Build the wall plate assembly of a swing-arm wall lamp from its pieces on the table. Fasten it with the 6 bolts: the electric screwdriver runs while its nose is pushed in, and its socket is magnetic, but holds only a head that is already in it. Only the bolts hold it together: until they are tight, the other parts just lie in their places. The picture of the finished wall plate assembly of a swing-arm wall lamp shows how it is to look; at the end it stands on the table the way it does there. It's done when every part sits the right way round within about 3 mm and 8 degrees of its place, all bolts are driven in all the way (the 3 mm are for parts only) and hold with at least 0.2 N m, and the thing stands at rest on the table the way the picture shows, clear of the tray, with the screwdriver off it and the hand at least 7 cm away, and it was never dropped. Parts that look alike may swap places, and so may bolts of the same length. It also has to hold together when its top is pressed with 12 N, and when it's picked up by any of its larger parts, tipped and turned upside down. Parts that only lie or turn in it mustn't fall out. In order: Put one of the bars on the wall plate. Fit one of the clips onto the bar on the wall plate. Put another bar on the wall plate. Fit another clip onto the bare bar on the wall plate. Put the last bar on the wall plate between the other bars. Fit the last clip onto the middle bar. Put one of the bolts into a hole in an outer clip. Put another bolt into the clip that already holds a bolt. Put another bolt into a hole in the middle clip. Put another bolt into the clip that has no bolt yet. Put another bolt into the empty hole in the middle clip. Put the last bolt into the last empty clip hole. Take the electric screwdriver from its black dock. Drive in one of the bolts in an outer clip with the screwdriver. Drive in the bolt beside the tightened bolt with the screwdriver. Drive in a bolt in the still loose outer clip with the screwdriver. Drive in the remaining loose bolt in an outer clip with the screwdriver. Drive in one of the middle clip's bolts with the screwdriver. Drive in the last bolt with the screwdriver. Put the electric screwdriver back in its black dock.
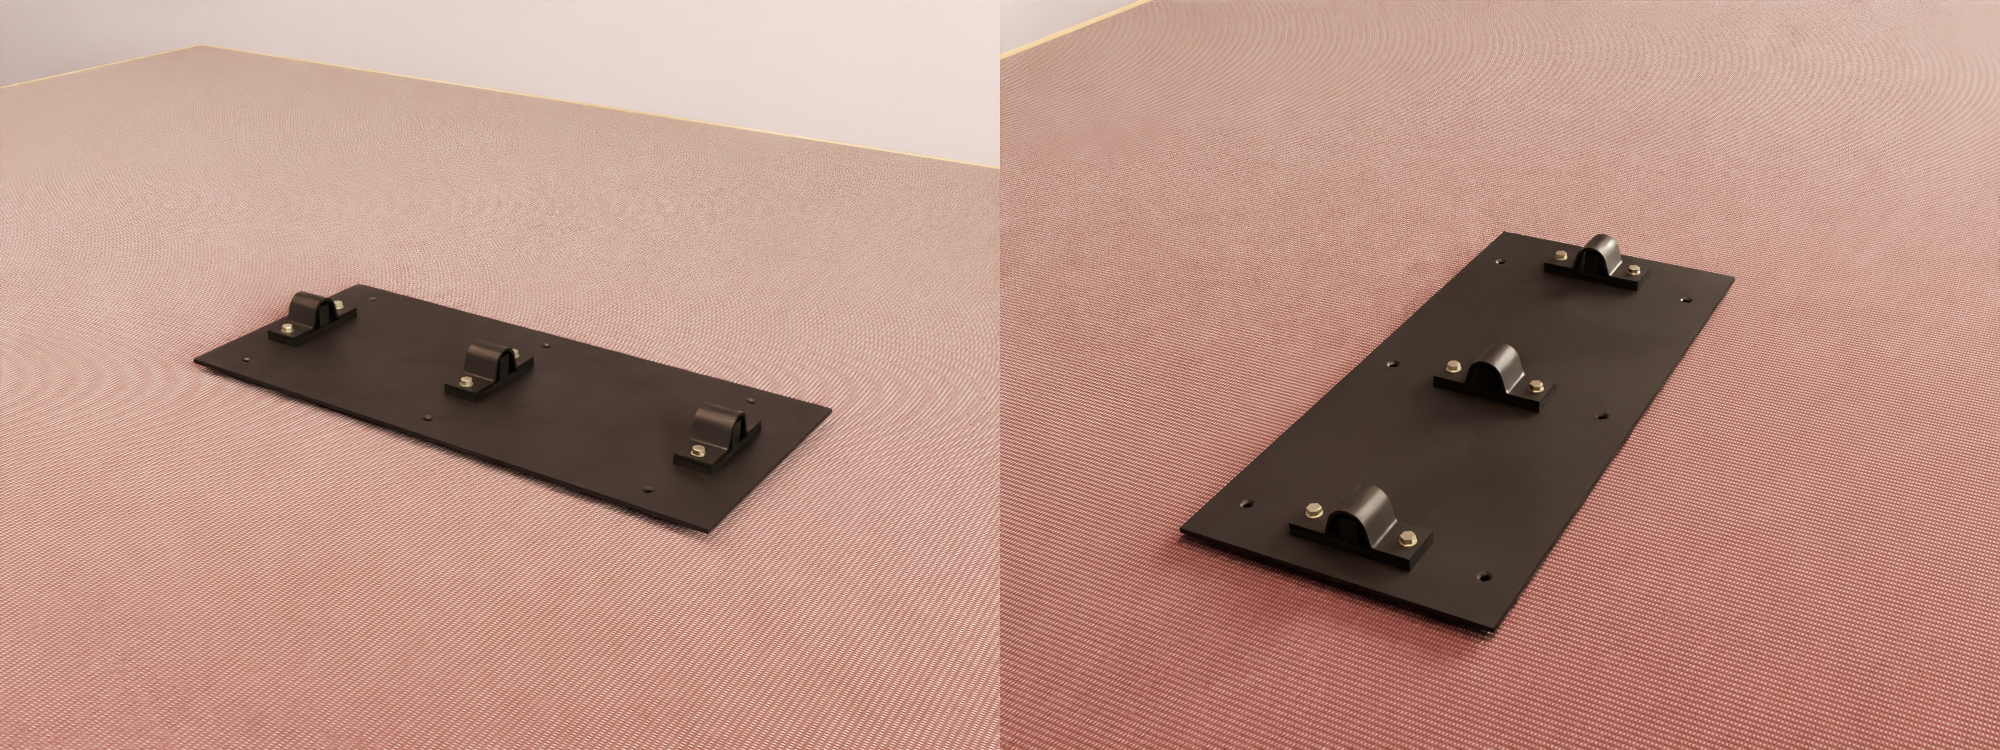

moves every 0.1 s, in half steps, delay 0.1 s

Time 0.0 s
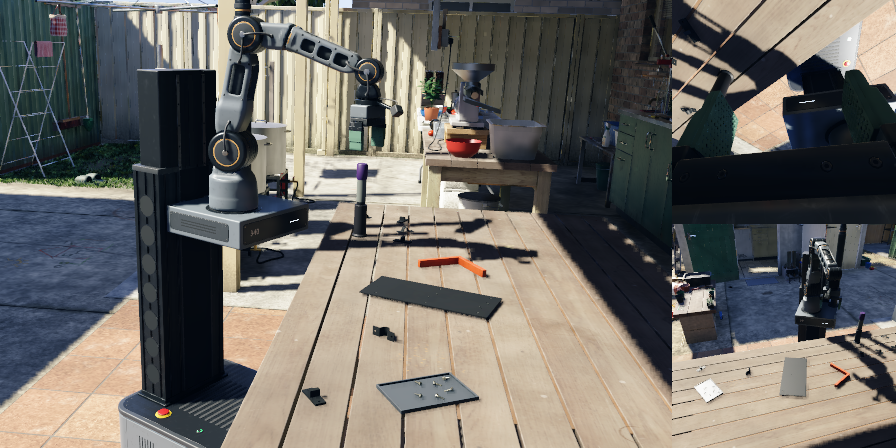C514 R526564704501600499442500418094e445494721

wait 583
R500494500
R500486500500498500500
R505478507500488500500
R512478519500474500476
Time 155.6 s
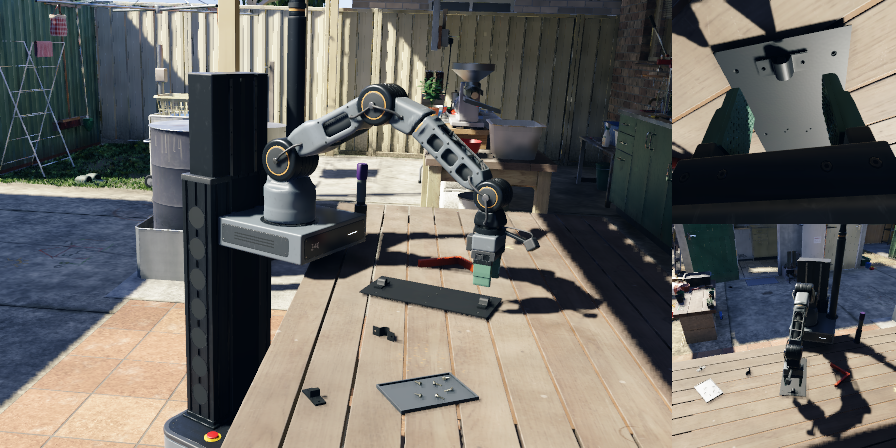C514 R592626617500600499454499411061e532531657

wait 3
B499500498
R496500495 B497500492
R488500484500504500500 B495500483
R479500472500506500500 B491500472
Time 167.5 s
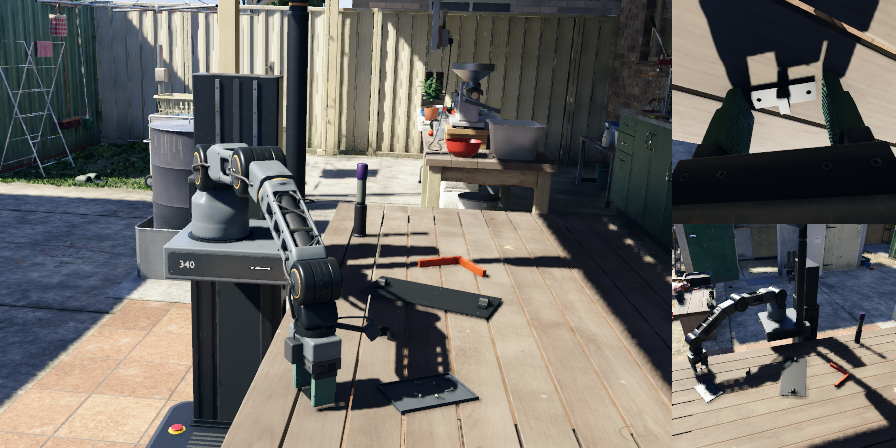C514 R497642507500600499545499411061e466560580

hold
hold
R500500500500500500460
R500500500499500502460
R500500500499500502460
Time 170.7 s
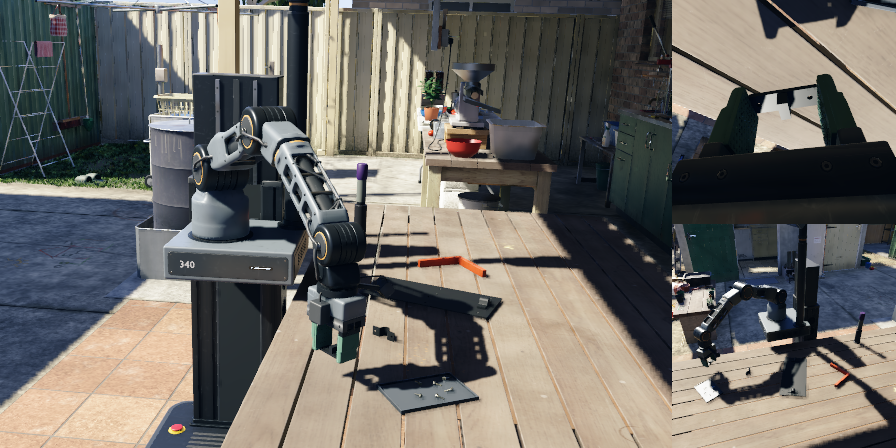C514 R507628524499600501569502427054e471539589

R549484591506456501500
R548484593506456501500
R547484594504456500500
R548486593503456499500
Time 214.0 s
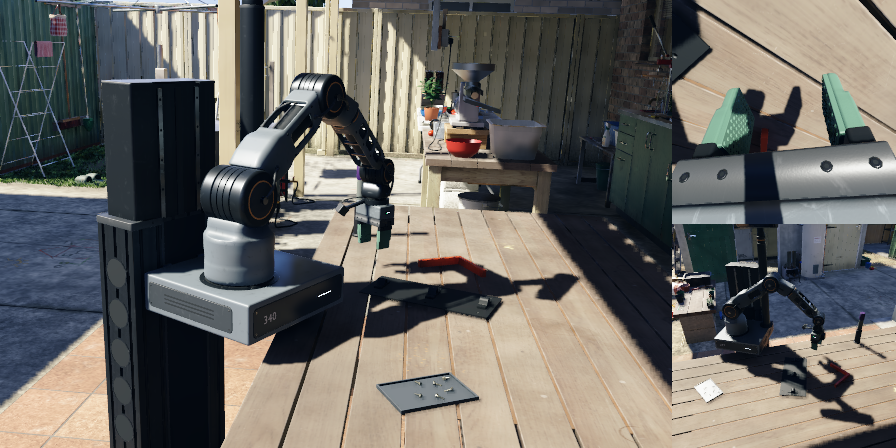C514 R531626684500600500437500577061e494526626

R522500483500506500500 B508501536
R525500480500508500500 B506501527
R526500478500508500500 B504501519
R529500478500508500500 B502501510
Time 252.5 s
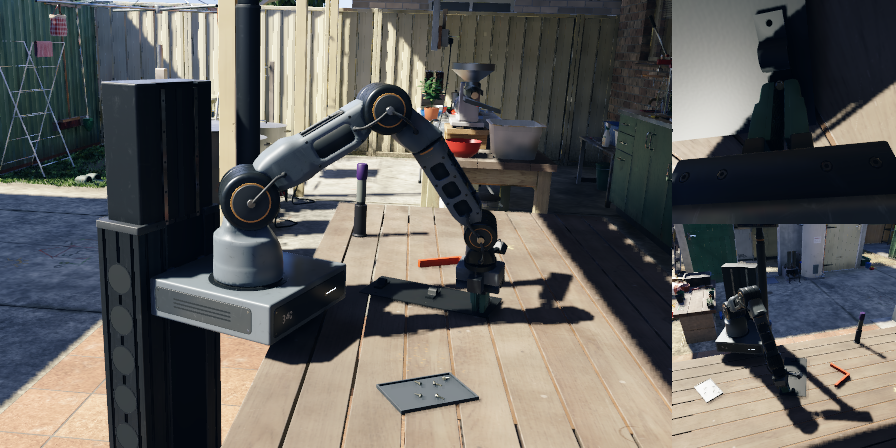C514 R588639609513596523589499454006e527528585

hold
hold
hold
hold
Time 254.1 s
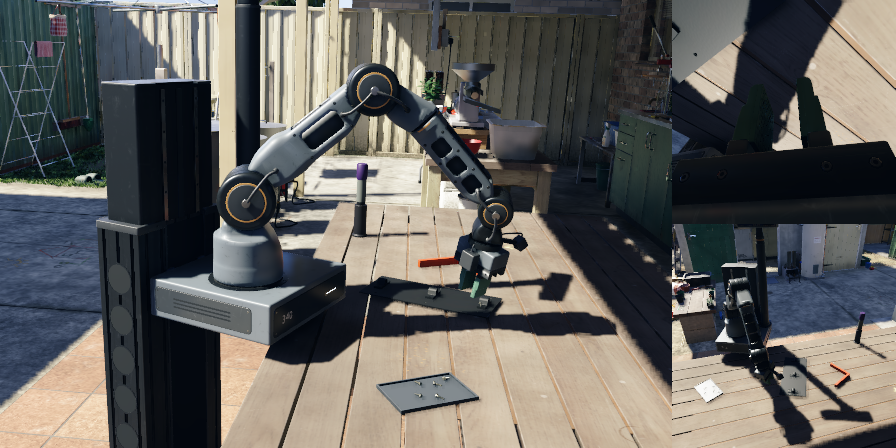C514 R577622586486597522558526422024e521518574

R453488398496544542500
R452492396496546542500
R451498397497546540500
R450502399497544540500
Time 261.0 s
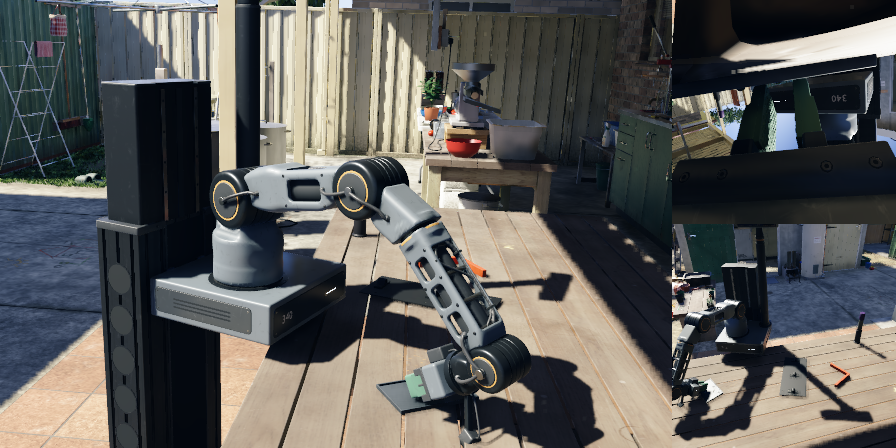C514 R541637511451554568419500442015e519555520

R500510500
hold
hold
hold
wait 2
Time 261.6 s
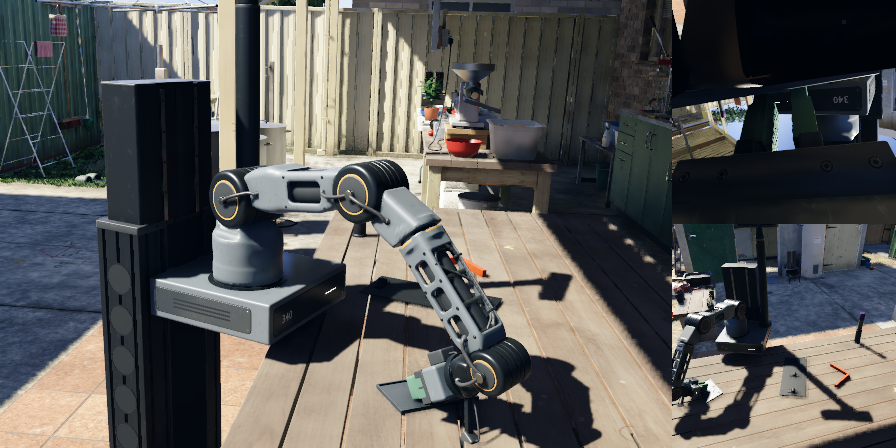C514 R541638511451554569418500442015e519556520

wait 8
R498508503
R497506505
hold
R497508501
hold
hold
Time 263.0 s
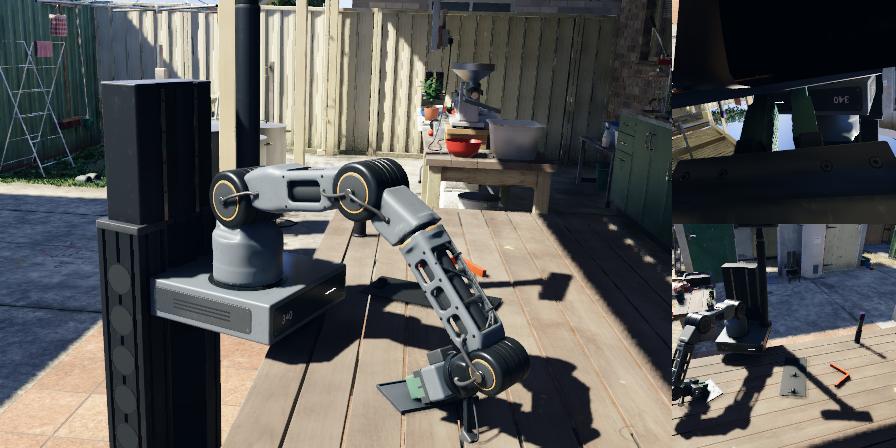C514 R541638511451554569418500442015e519555520

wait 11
R499508502500500500485
hold
hold
R499508502498500499500
hold
hold
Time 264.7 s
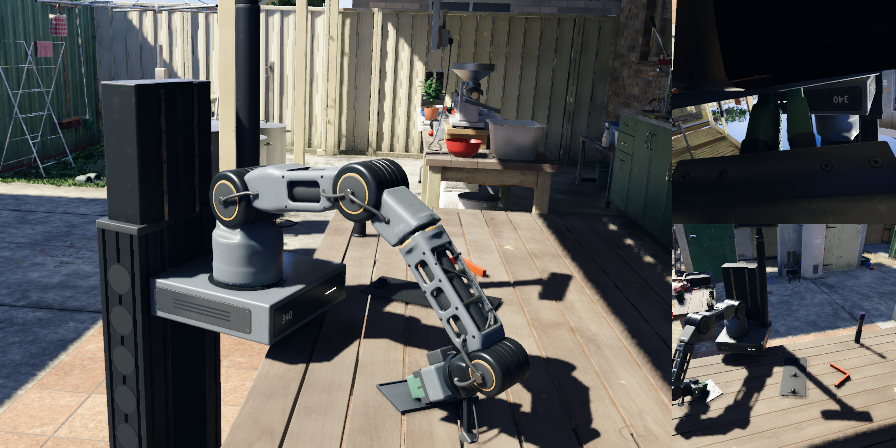C514 R541638511451554569418500442006e519555520

hold
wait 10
R499506502
R499500502
R501488505497500501500
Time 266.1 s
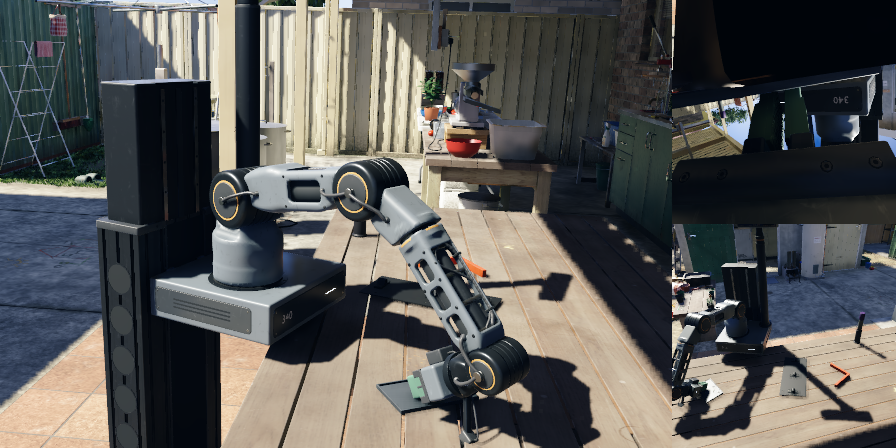C514 R541638511451554569418500442006e519555520

R506464513492500507500
R514446527480502514500
R525446552469502521500
R532454572462500526500
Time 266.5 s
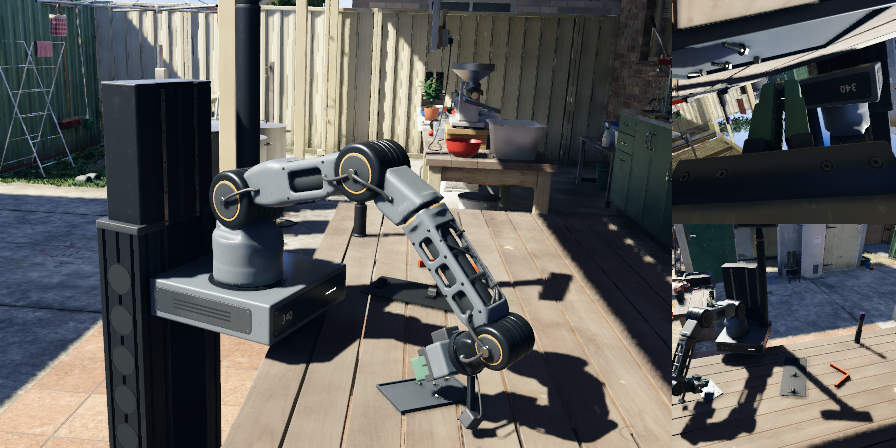C514 R543630515448558563418489444006e520548523

R538464582457498526500
R540470583456496521500
R542478587457496514500
R543482590457498510500
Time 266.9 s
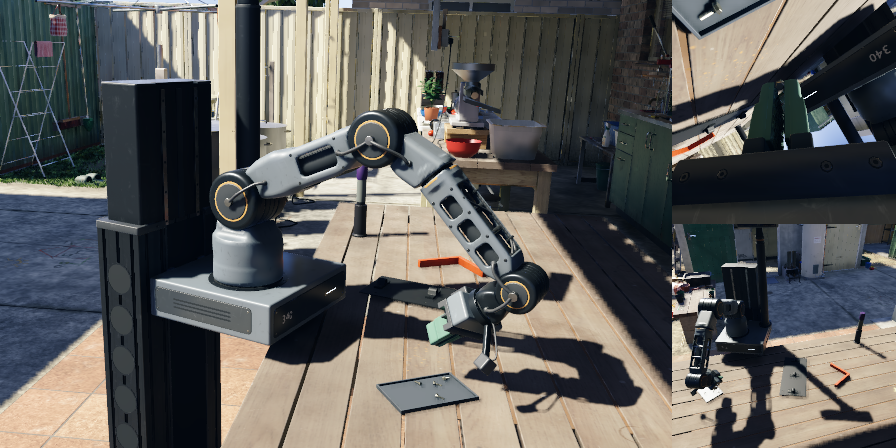C514 R551623533438565543423459451006e524536538

R543484590458498505500
R544484591458498501500
R545488589459500495500
R544492588461502491500
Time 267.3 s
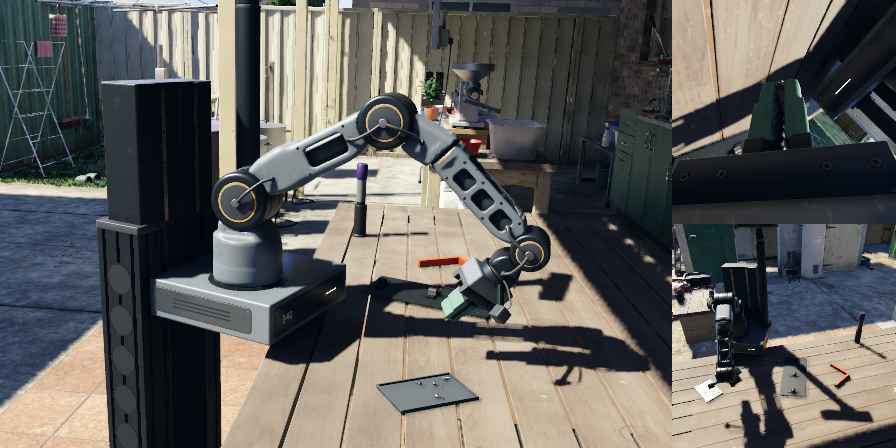C514 R560619552435574520425444465006e528531555

R544494588461504487500
R545494589462506485500
R549494591464508482500
R549498591468510479500
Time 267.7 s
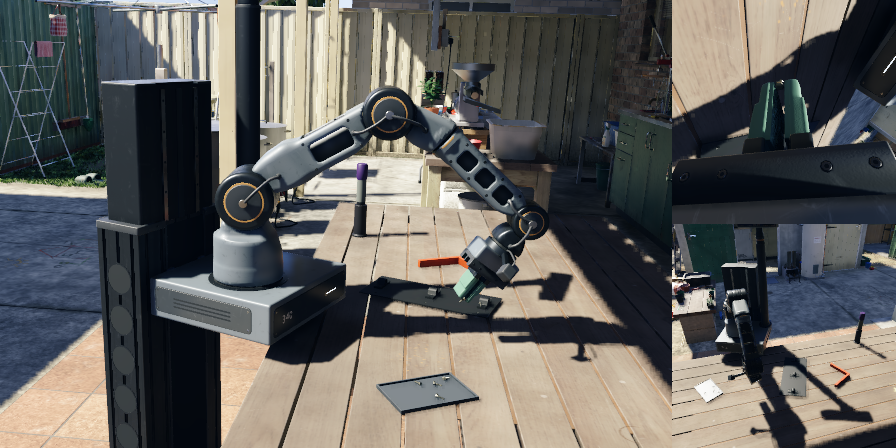C514 R570618571443582500419444484006e529528570

R546500592470512476500
R546502592474516473500
R546506592478518471500
R548508593479520469500
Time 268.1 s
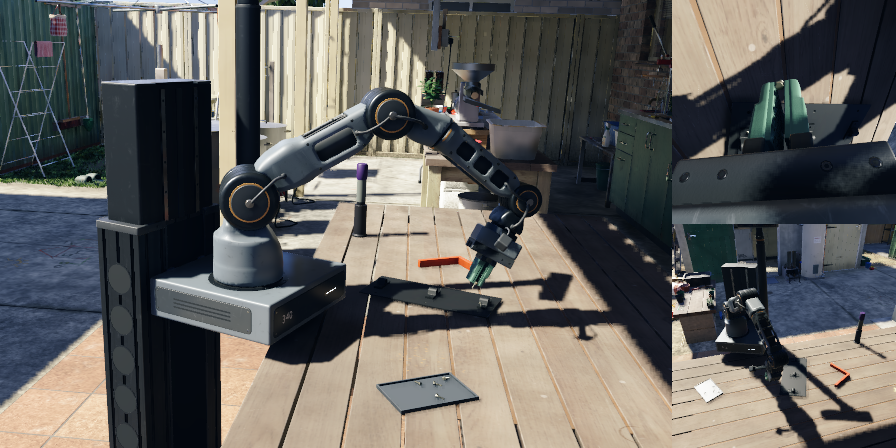C514 R580618591459590487409459504006e529530583

R547510594481524468500
R545514593485526466500
R544522591486530464500
R540530586490534466500
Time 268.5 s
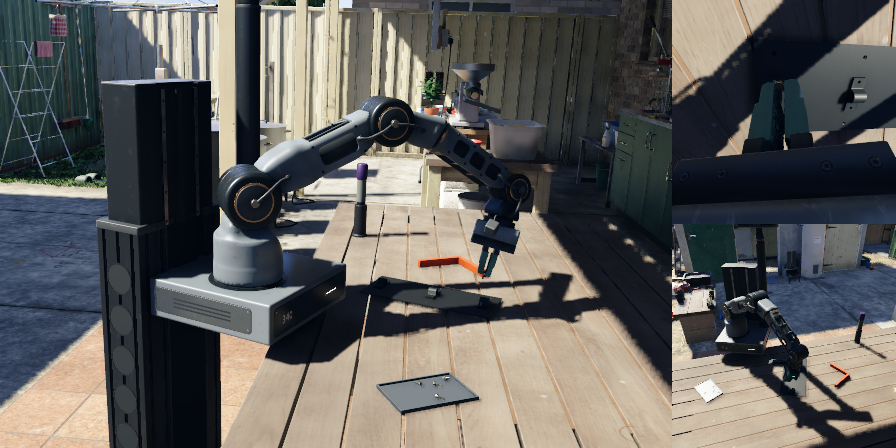C514 R590620611478596481404483524006e529535594

R532544567493532473500
R522550545494526483500
R513540521496514491500
R506522506
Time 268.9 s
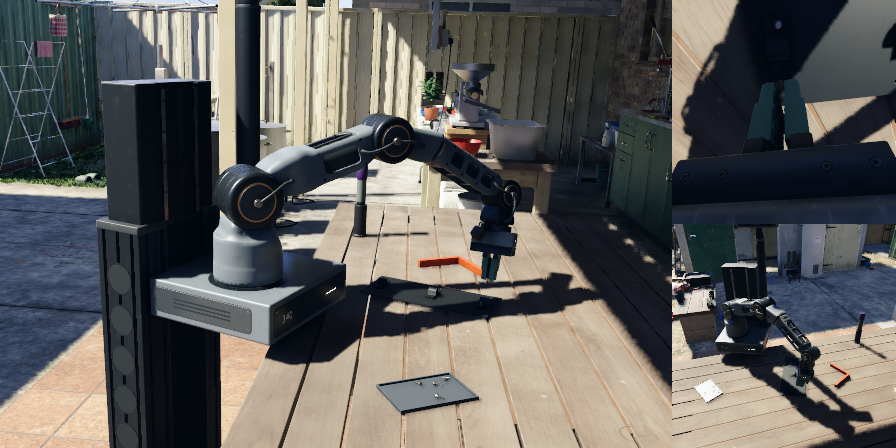C514 R596629625490597479410500544006e530545602

R502508497
hold
hold
hold
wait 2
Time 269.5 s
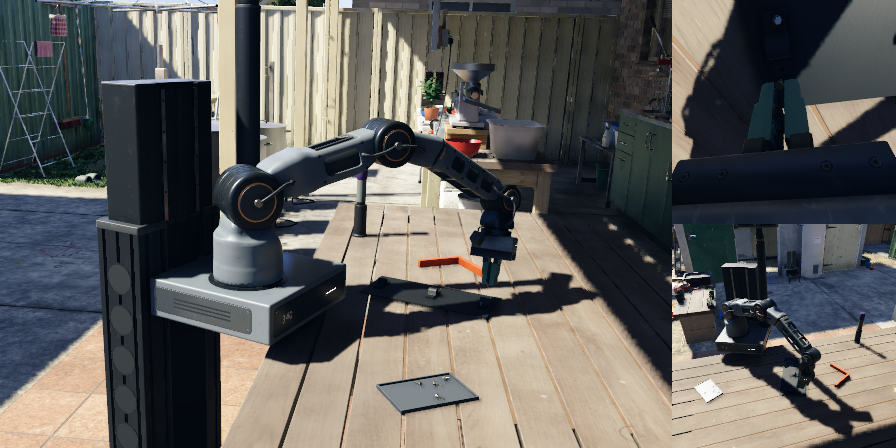C514 R596630625491597479410501545006e531547603

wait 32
R500510500
R502524501499500502500
R502528501
R500524500
R500518500
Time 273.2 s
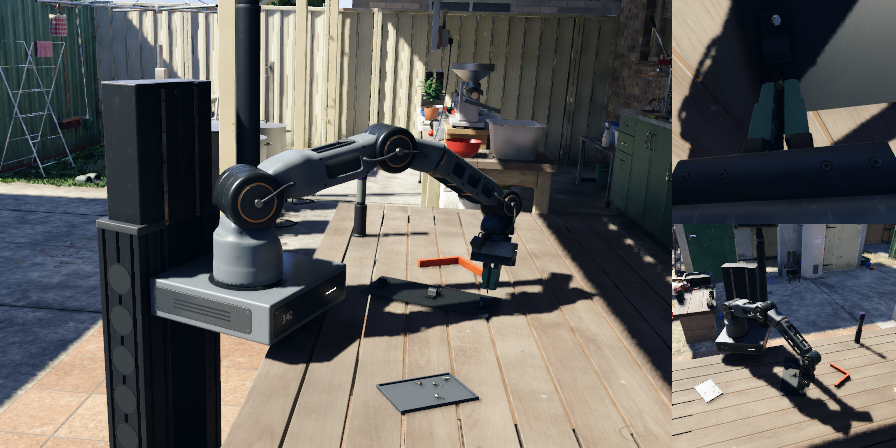C514 R596634625490597478410501545006e532550603

R500514500
hold
hold
hold
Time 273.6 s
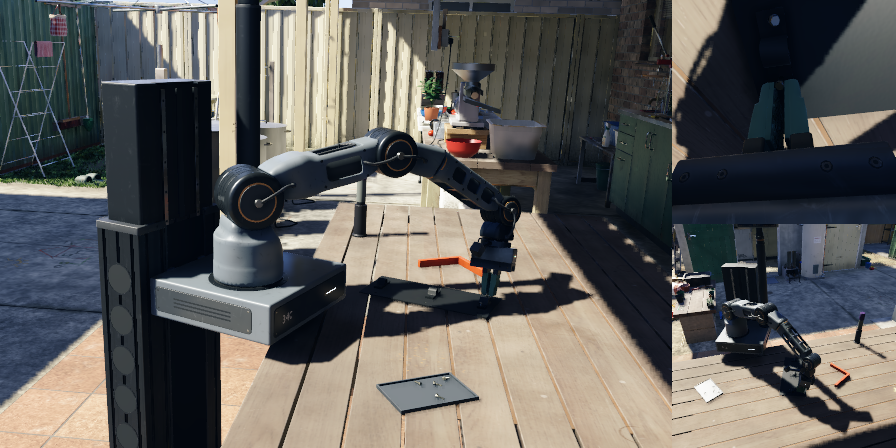C514 R596637625490597478410501545006e532552604

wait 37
R501502498
hold
hold
hold
hold
hold
hold
hold
hold
hold
hold
hold
R498500499
hold
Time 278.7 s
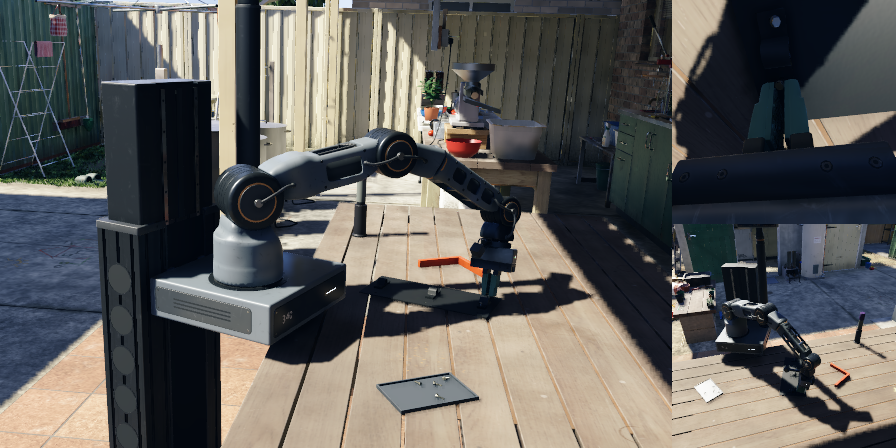C514 R596637625490597478410501545006e532552604

R498500499
hold
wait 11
R502500501
hold
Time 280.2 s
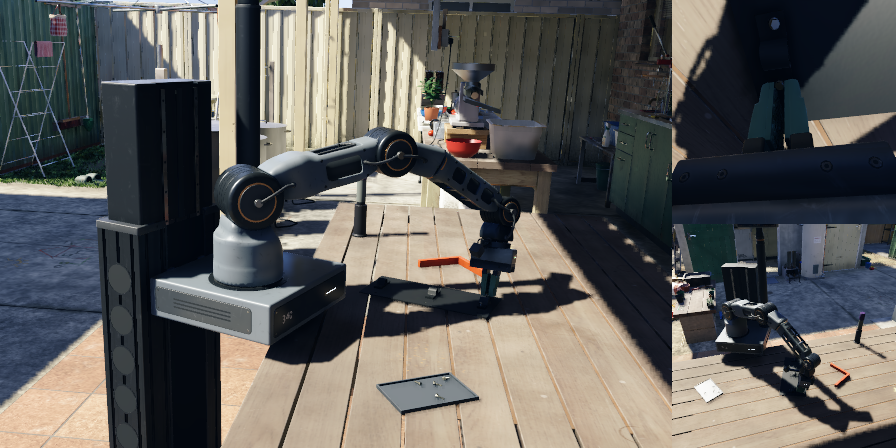C514 R596638624490597478410501545006e532552604

hold
hold
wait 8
R500504500
R500510500
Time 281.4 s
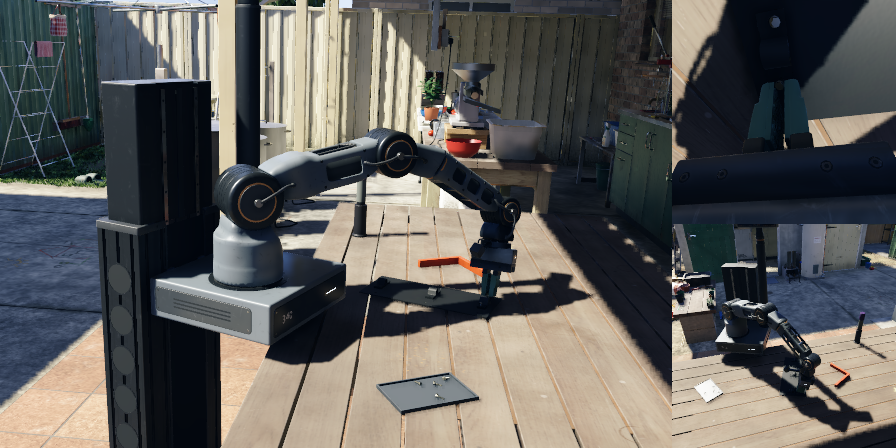C514 R596638625490597478410501545006e532552604

hold
R500504500
hold
hold
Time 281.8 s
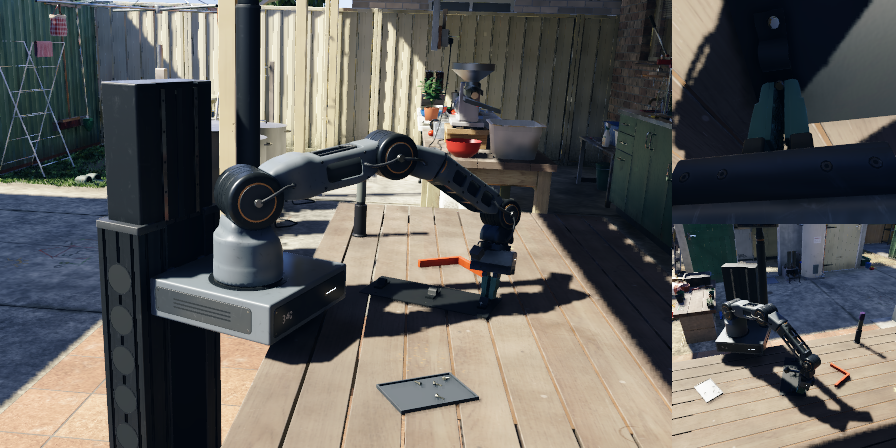C514 R596639625490597478410501545006e533553604

hold
hold
hold
hold
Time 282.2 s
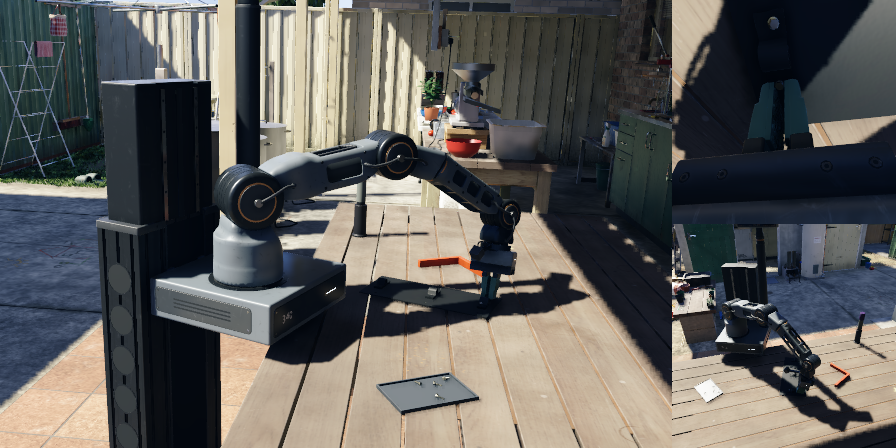C514 R596639625490597478410501545006e533553604

hold
hold
hold
hold
hold
